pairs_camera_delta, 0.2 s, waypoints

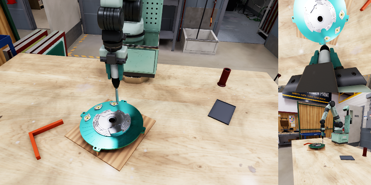R -96 -68 718, -2 77 63, -99 -10 9, 35. Camera 600, 3 -78 -62

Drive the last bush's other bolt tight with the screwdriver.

position x=+1 y=+3 z=+1 rotation rx=+0.1 ry=-0.3 rz=+0.2 grip=-35
